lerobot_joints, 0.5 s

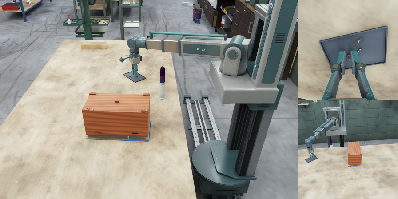R joints 26 84 93 93 0 -84 127, 624 -283 36, 0 0 -100, 45 -89 0, 11. Torso joints 605. Base. Camera 527 1374 899, 0 -84 -55, -100 0 0
{"j1.pos": 26.3, "j2.pos": 83.6, "j3.pos": 93.4, "j4.pos": 93.4, "j5.pos": 0.2, "j6.pos": -84.5, "j7.pos": 126.9, "grip.pos": 12, "t1.pos": 605.0, "forward.pos": 0.0, "left.pos": 0.0, "turn_left.pos": 0.0}

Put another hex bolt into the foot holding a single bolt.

{"j1.pos": 26.3, "j2.pos": 82.0, "j3.pos": 94.9, "j4.pos": 94.9, "j5.pos": 0.2, "j6.pos": -82.8, "j7.pos": 125.6, "grip.pos": 11, "t1.pos": 605.0, "forward.pos": 0.0, "left.pos": 0.0, "turn_left.pos": 0.0}
